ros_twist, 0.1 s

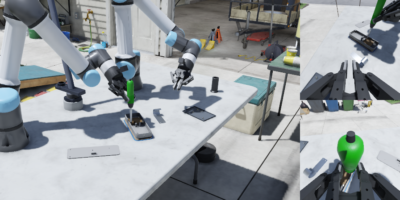R 368 2 158, 79 -12 -61, -15 -99 0, 31. L 473 268 151, 11 -82 -57, -99 -14 1, 12. Camera 1243 -1134 758, -51 76 -40, 83 56 2

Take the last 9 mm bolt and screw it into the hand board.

right_twist: {linear: {x: -0.003, y: 0.001, z: -0.015}, angular: {x: 0.00, y: 0.00, z: 0.00}}
right_gripper: {position: 0.022}
left_twist: {linear: {x: 0.000, y: 0.000, z: 0.000}, angular: {x: 0.00, y: 0.00, z: 0.00}}
left_gripper: {position: 0.012}
